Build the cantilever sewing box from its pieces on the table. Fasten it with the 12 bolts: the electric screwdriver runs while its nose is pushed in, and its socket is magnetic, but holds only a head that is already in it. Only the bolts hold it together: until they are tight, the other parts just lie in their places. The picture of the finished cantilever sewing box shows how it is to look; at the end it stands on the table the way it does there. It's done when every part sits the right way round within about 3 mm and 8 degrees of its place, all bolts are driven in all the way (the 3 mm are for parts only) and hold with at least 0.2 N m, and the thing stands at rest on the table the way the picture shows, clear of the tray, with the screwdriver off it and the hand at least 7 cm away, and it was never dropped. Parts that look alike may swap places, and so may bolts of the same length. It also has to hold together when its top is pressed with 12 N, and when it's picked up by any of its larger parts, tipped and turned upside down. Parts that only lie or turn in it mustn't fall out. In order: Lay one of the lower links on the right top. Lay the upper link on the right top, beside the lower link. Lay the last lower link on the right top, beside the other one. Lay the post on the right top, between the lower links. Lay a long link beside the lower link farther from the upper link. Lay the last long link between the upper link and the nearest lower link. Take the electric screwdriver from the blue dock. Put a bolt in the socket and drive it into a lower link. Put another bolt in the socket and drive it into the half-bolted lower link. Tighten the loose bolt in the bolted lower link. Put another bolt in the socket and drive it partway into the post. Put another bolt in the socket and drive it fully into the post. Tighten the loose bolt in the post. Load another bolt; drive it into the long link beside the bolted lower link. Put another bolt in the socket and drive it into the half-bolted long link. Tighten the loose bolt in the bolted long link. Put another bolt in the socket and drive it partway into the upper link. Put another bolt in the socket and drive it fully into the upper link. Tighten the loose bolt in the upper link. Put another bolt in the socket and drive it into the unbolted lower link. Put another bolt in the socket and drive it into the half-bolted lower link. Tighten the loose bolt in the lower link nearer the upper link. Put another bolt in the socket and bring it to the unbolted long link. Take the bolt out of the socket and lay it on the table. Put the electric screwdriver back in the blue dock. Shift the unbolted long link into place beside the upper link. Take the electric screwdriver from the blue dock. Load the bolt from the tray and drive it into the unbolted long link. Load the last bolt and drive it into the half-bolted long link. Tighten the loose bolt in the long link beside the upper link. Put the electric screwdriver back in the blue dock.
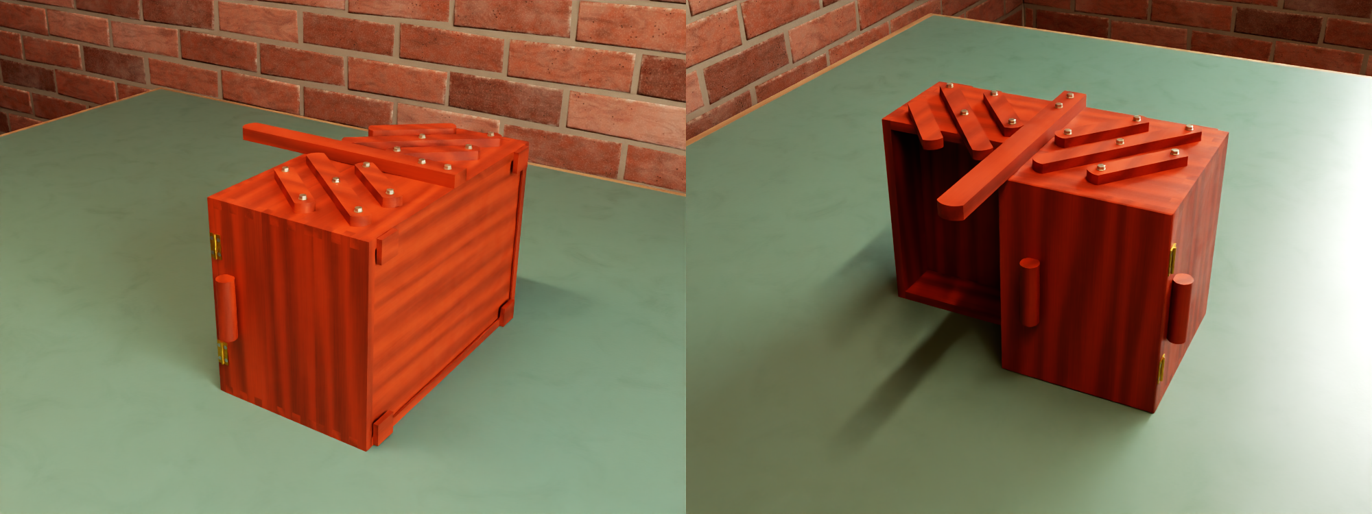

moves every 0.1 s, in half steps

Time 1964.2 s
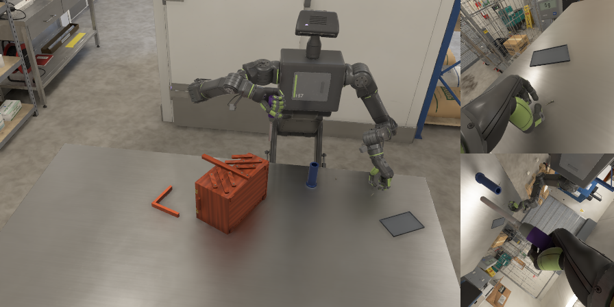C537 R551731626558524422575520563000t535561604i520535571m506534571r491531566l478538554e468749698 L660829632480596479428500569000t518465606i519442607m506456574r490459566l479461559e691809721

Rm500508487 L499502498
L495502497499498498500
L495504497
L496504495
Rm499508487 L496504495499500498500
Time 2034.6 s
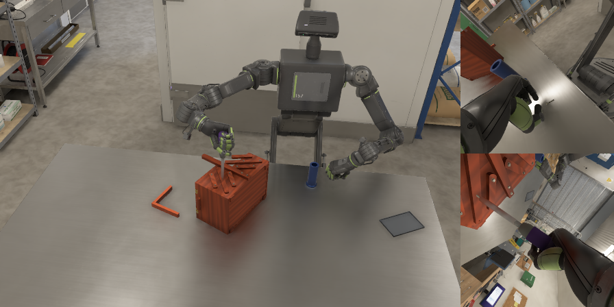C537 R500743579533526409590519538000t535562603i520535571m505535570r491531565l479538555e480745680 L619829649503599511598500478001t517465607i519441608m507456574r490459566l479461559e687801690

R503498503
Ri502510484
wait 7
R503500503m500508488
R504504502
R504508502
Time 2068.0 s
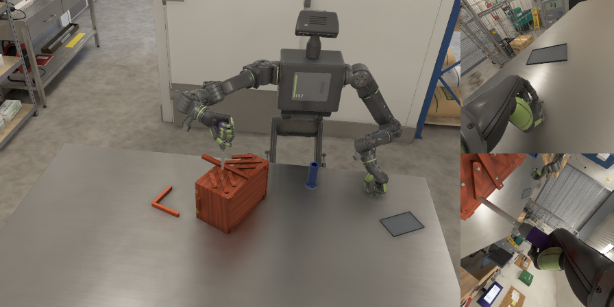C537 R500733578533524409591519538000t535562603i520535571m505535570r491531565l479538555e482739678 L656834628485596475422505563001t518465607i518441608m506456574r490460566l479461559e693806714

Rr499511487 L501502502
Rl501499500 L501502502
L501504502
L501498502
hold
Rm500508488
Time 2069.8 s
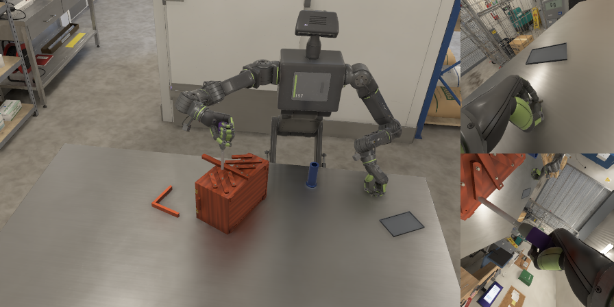C537 R500733579533524409591519538000t535562603i520535571m505535570r491531565l479538555e482739677 L656835628485596475423505563000t518462605i519444607m506456573r490460566l479461559e693806714

Lm500500497l501500497
Rm500508488 Lt500498500i500502500m500500497r500500497
Ri501511484l501499500 Lt500497499i500503499m500500497r500500497l501499498
Lt501494497i501506497m500500497l500500498
Lt501491495i502509495m500500497r500500497l500500498
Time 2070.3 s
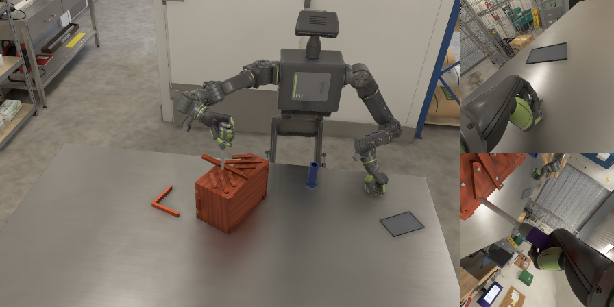C537 R500733579533524409591519538000t535562603i519535571m505535570r491531565l479537555e482739677 L656835628485596475422505563000t518460604i519446606m506456568r490460561l479460555e693806714

Lm500500497l500500498
Rr500511487 Lt501489494i502510494m500500497r500499497l500499498
Lm500500497l500499498
Rm501508488l500501499 Lm500499498l500499498
Lm500499498r499499498
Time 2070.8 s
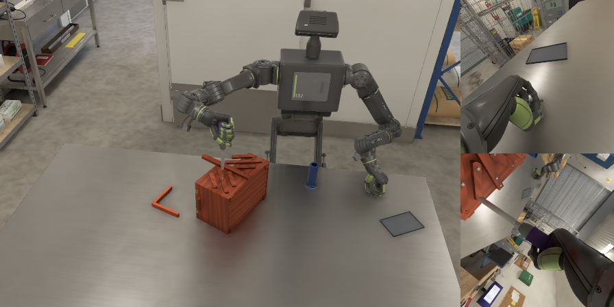C537 R500733579533524409591519538000t535562603i519535571m505535570r491531565l479537554e482739677 L656835628485596475422505563000t518459605i520447606m507456564r491459558l479459552e693806714

Lm500499499l500499499
Lr499499499
Rl501500500 Lr500498499
Ri502511485r499511486
hold
hold
Rm500508488
Rl501500501
hold
Rr498511487
Rm499508488
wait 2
R515496503 L503498500
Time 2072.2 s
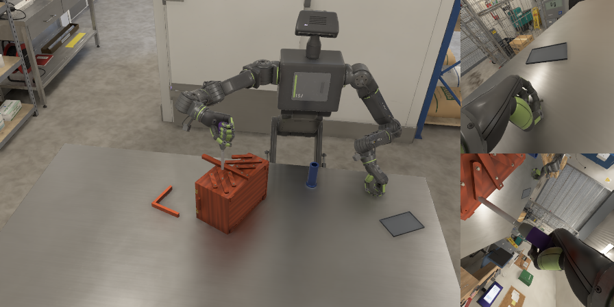C537 R500733579533524409591519538000t535562603i520535571m505535570r491531565l479538555e482739677 L656835628485596475422505563000t518459605i520447606m507455563r490457556l478458551e693806714

R531496503502498499500 L503494500498498501500
R551498505 L503488500
R568498506502496499500 L500480500
R582498508502496496500 L497464500500506503500
R594496508502494496500r499511486 L495450497498512507500
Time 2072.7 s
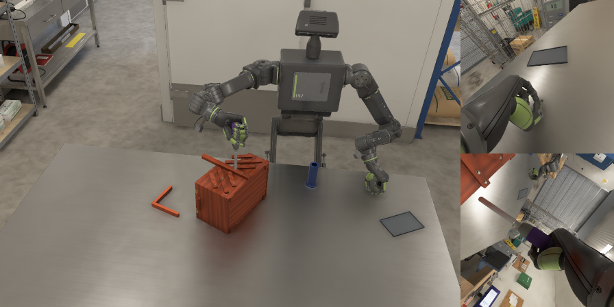C537 R514733579536524410590517540000t535562603i520535571m505535570r491531565l479538555e481744678 L656831628484595474423504563000t518459605i520447607m507455563r490457556l478458551e693806713

R602498507502494496500 L490452490496522514500
R603496506502494496500m500508488 L483464486494532518500
R600498505502494496500 L480476483494536521500
R599496507502494496500 L479480484492536522500
R599498507502494496500 L479482484492538522500e534468506
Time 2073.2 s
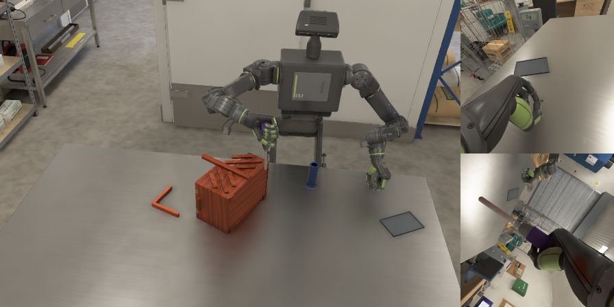C537 R542733579541524412588512545000t535562603i520535571m505535570r491531565l479538555e485747675 L651822624462590477443497582000t518459605i520447607m507455563r490457556l478458551e701800714

R600500508502494496500 L478482482492538522500
R599500507502496496500r500511487 L479482481494536524500
R598498505502496496500i502510484m501508488 L478482479494536524500
R599496507502494496500 L477482478491536523500
R599496507502494496500l500500499 L475484479492536525500
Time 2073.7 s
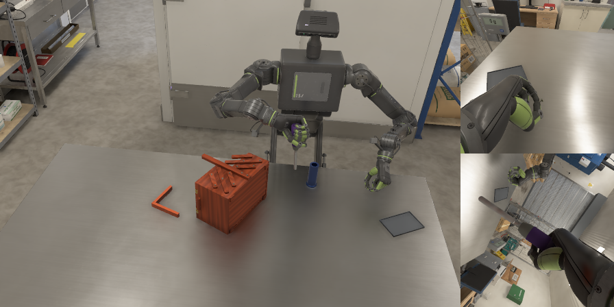C537 R569734580546524415587508549000t535562603i520535571m506535570r491531565l479538555e494748668 L643817619439578490476494597000t518459605i520447607m507455563r490457556l478458551e707793712

R597498508502494496500 L471484477493534529500t502490494
R597498508502494496500 L468484474493528532500
R597498508502496496500 L464484472492522535500
R599498509502496496500m500509488r499511486 L460484471493518539500
R596502509502494496500 L460488471498510541500
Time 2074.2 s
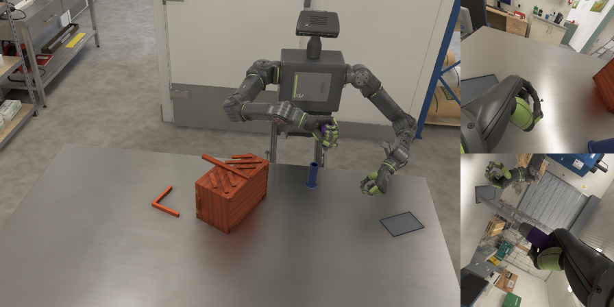C537 R597734581551523417585504553000t535562603i520535571m506535570r491531565l479538554e508747660 L634813612417556503502497600000t518459605i520447607m507455563r490457556l478458551e703795705

R596508509502492496500l501500500 L459490472499500543500
R579530507503492495500 L458492475502492543500
R558558507504490492500m499509488r498511487 L460494476505488540500
R529580504504490492500 L460496476506486539500
R509592505504490492500 L457496476506484539500
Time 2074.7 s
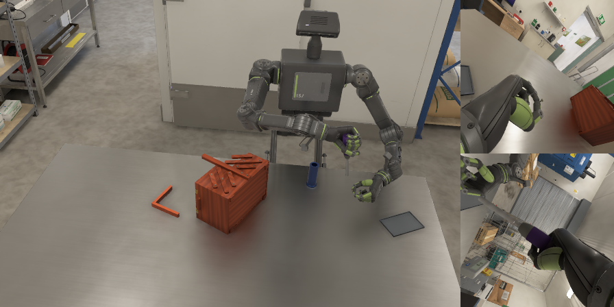C537 R616747582559522422580498560000t535562603i520535571m505535570r491531565l479538554e521755657 L623810604402520499497494600000t518459605i520447607m507455563r490457556l478458551e688806702

R501574507502492493500 L462490479504486533500
R499550506502494496500l501500501 L470482486502490524500
R502526506 L484480493501494514500
R504514505 L493484498
R501504504i501511485 L496488501
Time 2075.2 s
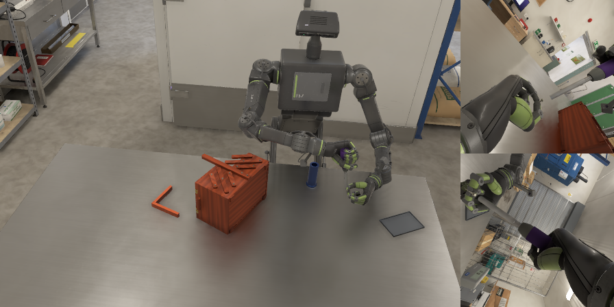C537 R617760583563520425577495564000t535562603i520535571m505535570r491531565l479538555e523765659 L616806600400501491491490599000t518459605i520447607m507455563r490457556l478458551e679811702

R500502503r499511487 L497490503
hold
L498496501
hold
R497496503m500508488
Ri502511485
Rl500501500
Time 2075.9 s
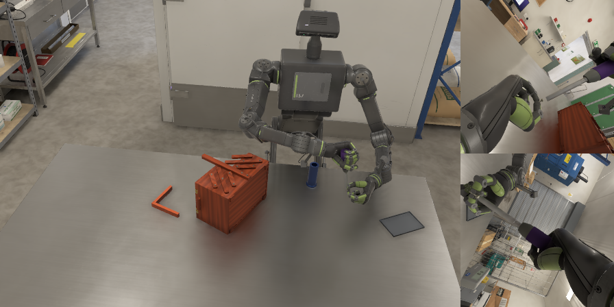C537 R617761583563520425577495564000t535562603i520535571m505535570r491531565l479538555e523765659 L616805600400501491491490599000t518459605i520447607m507455563r490457556l478458551e680811702

hold
hold
Rl501500500
Rm501509488
hold
hold
hold
hold
Rr500511487
Rm500508488
hold
hold
Rm499509488r499511487
Rl501499500
hold
hold
hold
hold
Rr498511487
Rl500501500
hold
hold
hold
hold
Rm500509488r499511487
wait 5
Rm501509488
Rl501499500
hold
hold
hold
hold
Rm500509488
Rl500501500
hold
hold
Rm499509488
Rr500511487 L497494503500500497500
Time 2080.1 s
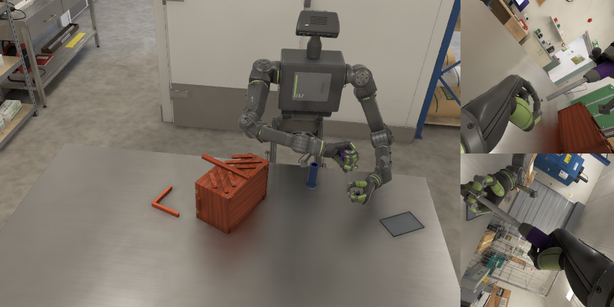C537 R617761583563520425577495564000t535562603i520535571m506535570r491531565l479538554e523765659 L616805600400501491491490599000t518459605i520447607m507455563r490457556l478458551e680811702

L495490504501502489500
L497488505502502483500
L497488503
Rr499511487 L497490503
L497492503
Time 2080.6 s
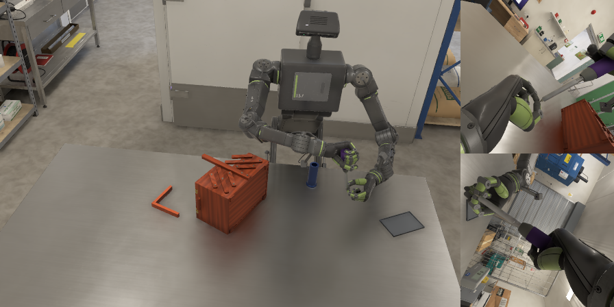C537 R617761583563520425577495564000t535562603i520535571m505535570r491531565l479538554e523765659 L616803600401509492491490599000t518459605i520447607m507455563r490457556l478458551e684808700

L497494503
hold
Rl501499500 L497494503
Rm500509488 L497492503
L497490503
Lt503490494
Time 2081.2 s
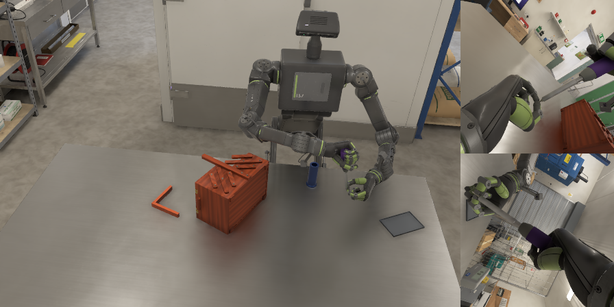C537 R617760583563521425577495564000t535562603i520535571m505535570r491531565l479537555e523765659 L615803600401509492491490599000t518459605i520447607m507455563r490457556l478458551e685807700

hold
Rr498511487
Rl500501500
hold
hold
hold
Rm501509488
hold
Rr499511487
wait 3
Lt502489494
Rm500509488l501499500
hold
hold
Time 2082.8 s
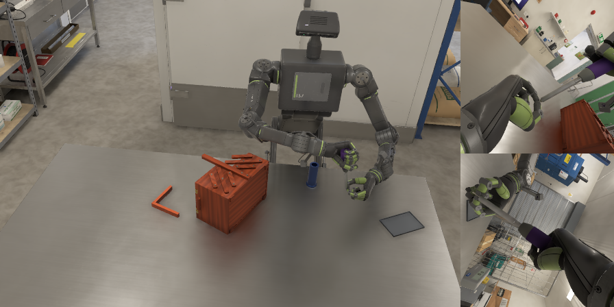C537 R617760583563521426577495564000t535562603i520535571m506535570r491531565l479537555e523765659 L615802600401509492491490599000t519459605i520447607m507455563r490457556l478458551e685807700

hold
Rr500512487
hold
Rm499509488l500501500
hold
hold
hold
Rr499511487
hold
hold
hold
Rm500509488
Rr498511487
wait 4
Rl501499500
Rm501509488
Rr499511487
hold
hold
hold
Rl500501500
hold
Rm500509488
hold
Rr500512487
hold
hold
hold
Rm499509488
Rr499511487
hold
hold
hold
L496492501
L496490501
Rr498511487 L494488499
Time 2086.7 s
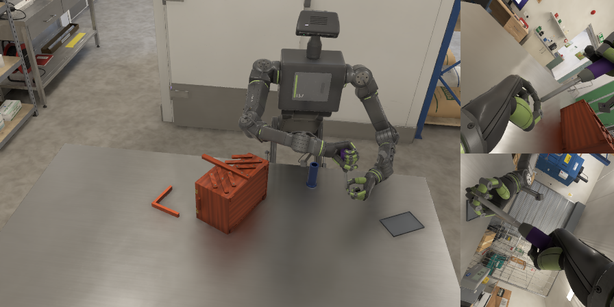C537 R617760583563521426577495564000t535562603i520535571m505535570r491531565l479538554e523765659 L615802600401509492491490599000t518459605i520447607m507455563r490457556l478458551e685807700

Rm500509488l501499500 L493488501
L494488502
L496488501
L496488501
L496488501
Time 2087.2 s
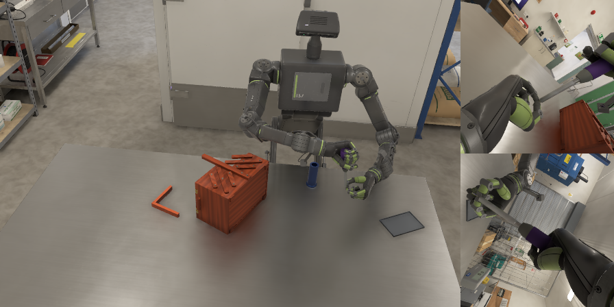C537 R617760583563521426577495564000t535562603i520535571m505535570r490531565l479537555e523764659 L614800600401509492491490599000t518459605i520446607m507455563r490457556l478458551e685807699

Rm501509488r499511487
Rl500501500 Li502511493
Li502512493
Lt503489493
hold
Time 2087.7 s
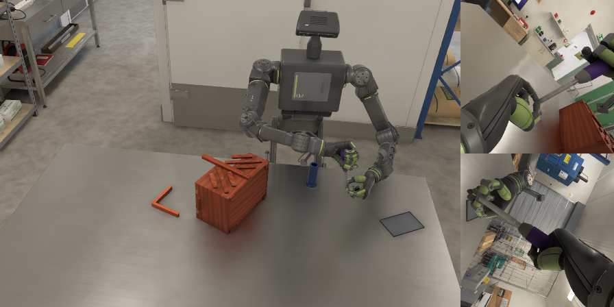C537 R617760583563522426577495564000t535562603i520535571m506535570r491531565l479538555e523764659 L614800600401509492491490599000t517459605i519447607m507455563r490457556l478458551e685807699

Rr500511487 L498496501
L498502501
Ri502511485 L501506502
Rm500509488 L501504502t503488493
L501504502500500497500
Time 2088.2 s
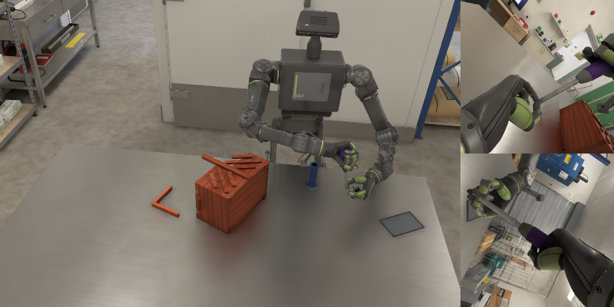C537 R617760583563521426577495564000t535562603i520535571m506535570r491531565l479538555e523765659 L615801600401508492491490599000t517459605i519447608m507455563r490457556l478458551e685807699

hold
L498502501
Rr499511487
hold
Rm499509488
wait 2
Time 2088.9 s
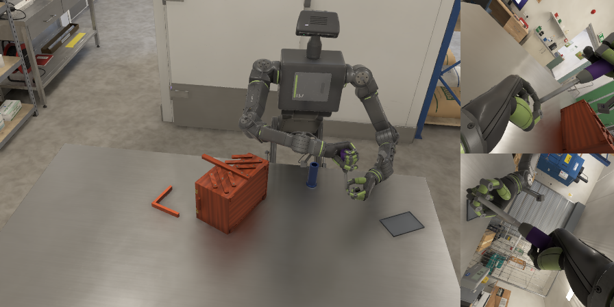C537 R617761583563520425577495564000t535562603i520535571m505535570r491531565l479538554e523766659 L615802599401509492491490599000t518459606i519447608m507455563r490457556l478458551e685807699

Rl501499499
hold
hold
Rr498511487
hold
Rl500501500
hold
Rm500509488
hold
Rr499511487
hold
Rl501500501
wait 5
Rm501509488l501500500
hold
hold
Rr500511487
Li503512492
Rm500509488l500501499
hold
Rr499511487
Rm499509488
hold
Rl501500500
hold
hold
Rr498511487
hold
hold
Rl501499501
hold
Rr499511487
hold
hold
hold
Rl501501500 Lt502489493
Ri501511486
Rl500501500
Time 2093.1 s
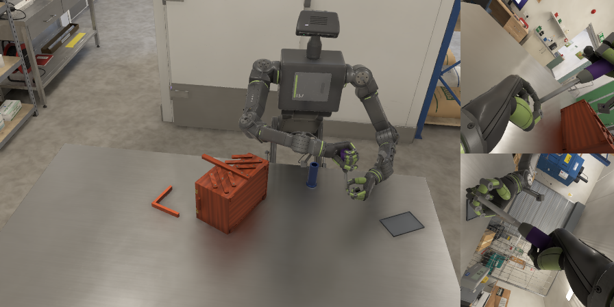C537 R617761583563520425577495564000t535562603i520535571m505535570r491532565l479538555e523766659 L615802599401509492491490599000t518459606i519447608m507455563r490457556l478458551e685807699

hold
Rm500508488
hold
hold
Ri502511485
hold
Rl501500500
hold
hold
Rl501499500
Rr500511486
Li503512491
Rm501509488
hold
hold
Rl500501499
hold
Rm500508488r499511486
hold
Rl501500500
Rm499509488
Rr498511486
hold
hold
Rl501500501
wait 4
Lt501489493
hold
hold
hold
Rr499511487
hold
hold
Rm500508488
hold
hold
hold
Ri501510484r500511486 Lt501489494
hold
hold
L500496503
Lt500494497i501506496
Rr499511486 Lt501500500i500501500
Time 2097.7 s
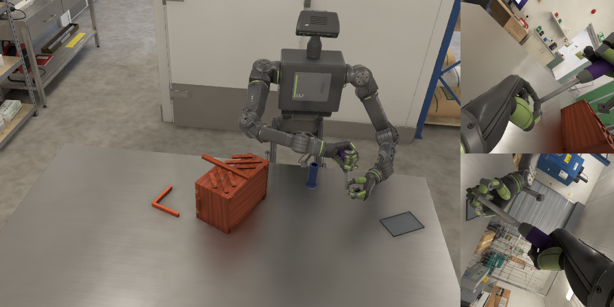C537 R617761583563520425577495564000t535562603i519535571m505535570r491531565l479538555e523766659 L615801600401510492491490599000t518459606i519447608m507455563r490457556l478458551e685807699

Lt500502500i500498500
Lt500505500i499496500
hold
Ri502511485 Lt500503500i500496500m500501503r500501502l500501501
Lt500501500i500498500m500501507r500503503l500501504
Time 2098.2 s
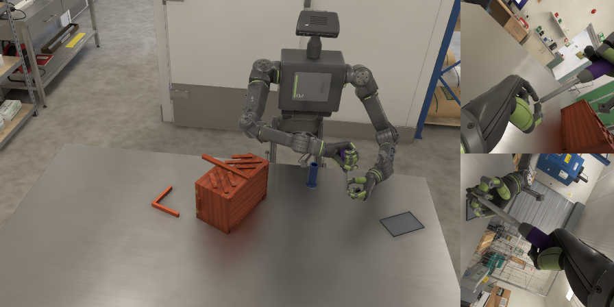C537 R617760583563520425577495564000t535562603i519535571m505535570r491531565l479538555e523765659 L615802600401510492491490599000t518464606i518443608m507455563r490457556l478458551e685807699

Lm500502507r500502506l500501503
Lm500501507r500501504l501501505
Lm500500502l500500503
Rr498511486l500500499 Lm500500502r500500502l500500503
Lm500500502r500500502l500500502
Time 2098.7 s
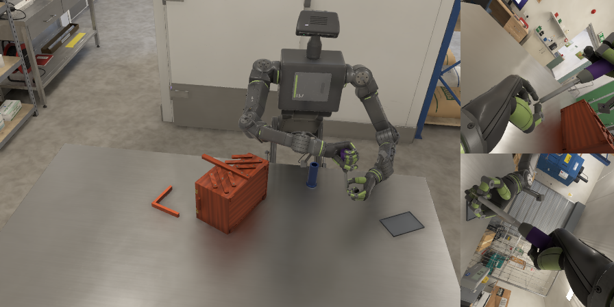C537 R617761583563520425577495564000t535562603i520535571m505535570r491531565l479538554e523765659 L615801600401509492491490599000t518464606i519442608m507457572r490459563l478460558e685807699

Lr500500502
L503496503r500500502
Rl501500500 L508496504m500499501r500500502l500501501
L513496503r500500502
R498488504500502503500r499511487l501500501 L517500504
R499472506498504504500m501509488 L521504506l501500501
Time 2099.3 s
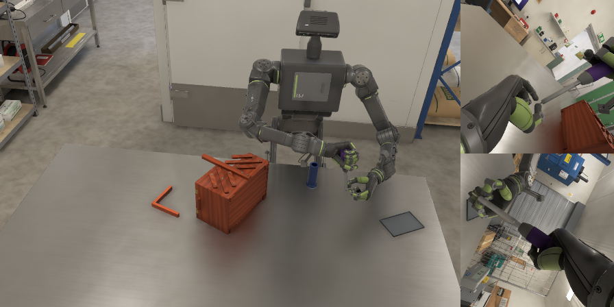C537 R617760583563521425577495563000t535562603i520535571m505535570r491531565l479538554e523765659 L618801600401509492491490599000t518464606i519442608m507457574r490460566l478461559e686807700

R498452507496508508500 L524504506497504497500
R499432508494512515500 L526500507495510491500
R496414511494514521500 L528492505494518487500
R493400511492516522500 L525488505493522482500
R471410506492518519500m500508488 L522486505491524479500
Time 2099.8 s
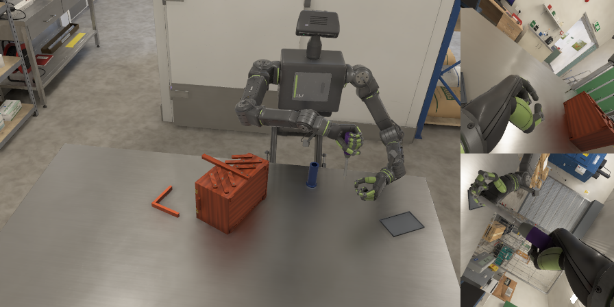C537 R617742584551524417583511554000t535562603i520535571m506535570r491531565l479538555e519745657 L625802601402518503502494600000t518464606i519442608m507456574r490459566l479461560e690803698

R436436498496518514500 L519486505491524479500
R406466490499514508500 L517484504492526478500
R394486484500512503500 L515484506492526478500
R395496483500510500500m499509488 L518484506491524479500
R398500483501510502500l500501500 L521486506491524479500
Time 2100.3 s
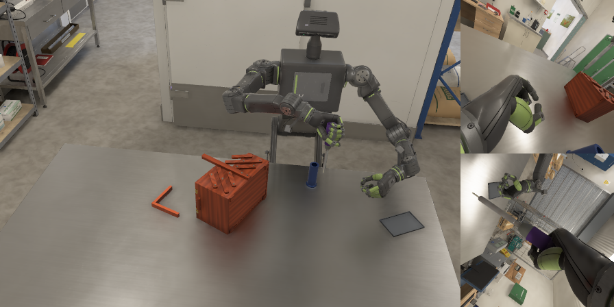C537 R593733581537525411589517542000t535562603i520535571m506535570r491531565l479538555e504738662 L631799603410538522524500597000t518464606i519442608m507456574r490459566l479461560e693795689

R398500483501510502500r500511487 L519486508491524476500
R398498483500510500500 L519484508491522476500
R392500483500510500500l501500500 L519482508490520475500
R392498483502510499500 L520482509490516472500
R395498483503510500500 L520484512491512471500
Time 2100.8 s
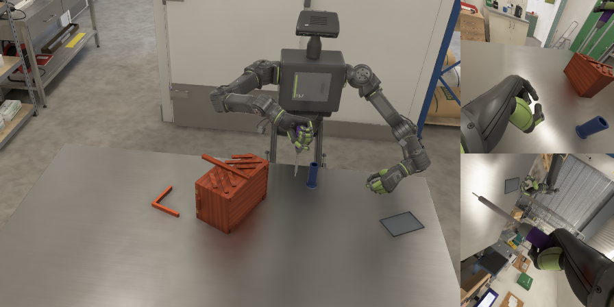C537 R565734575529525408592517534000t535562603i520535571m505535570r491531565l479538554e492741669 L637797605427559534543501590000t518464606i519442608m507456574r490459566l479461560e696787682

R396498484501510502500r499511487 L521482513489508471500
R395498486500510500500 L523482512489502471500
R395498486500510500500 L520484512489496471500
R394498484501512502500 L519484513489490471500
R396500484501510502500 L517486514490486472500
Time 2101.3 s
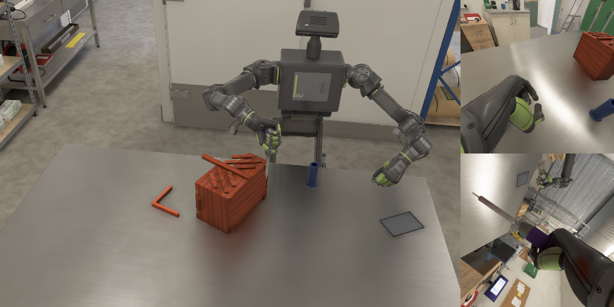C537 R536734571520525405595518525000t535562603i520535571m505535570r491531565l479538554e485743675 L644794607447580527542498591000t518464606i519442608m507456574r490459566l479461560e703780684

R396498484500510500500m500509488 L520488515488484473500
R399498485502510499500 L520488515488484473500
R401498483501512502500 L517492514488484473500e525476518
R401498483501512502500l501499500 L516498513488484473500
R417504488500508500500 L513508513491486479500
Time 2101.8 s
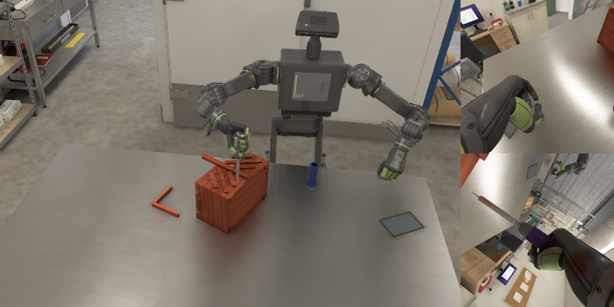C537 R507735566511525404597518516000t535562603i520535571m505535570r491531565l479538554e484741676 L649792610466594510527499596000t518464606i519442608m507456574r490459566l479461560e710774689

R447512492500506500500 L508522509495492488500
R475516498r498511487 L504526505498496494500
R491514502 L501522502
R498508504 L501512502500500500500
Rl500501500
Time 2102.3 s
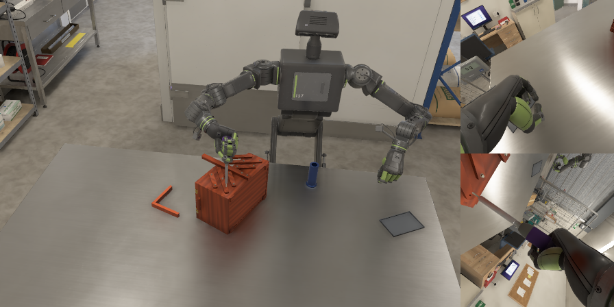C537 R499739564509524403598518513000t535562603i520535571m505535570r491531565l479537554e484742676 L651798611472596507523500597000t518464606i519442608m507456574r490459566l479461560e711775692

L500500503
hold
Rr499511487
hold
hold
hold
Rm501509488
hold
hold
hold
hold
Rm500509488
Rl501499500
hold
hold
Rm499509488r499511487
hold
hold
Rl501501500
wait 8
Rm500509488
R500498500
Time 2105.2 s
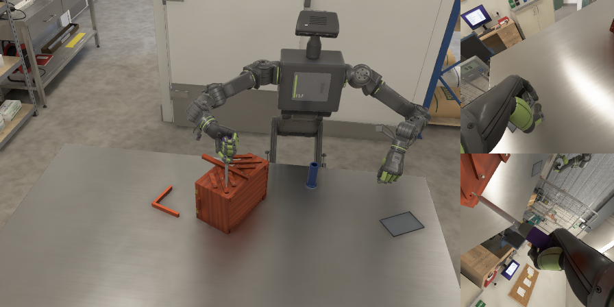C537 R499739564509525403598518513000t535562603i520535571m505535570r491531565l479538554e484742676 L650798611471596507523500597000t518464606i519442608m507456574r490459566l479461560e711775692

R502500496
R502502493
R502502493
R501500494
R500498497
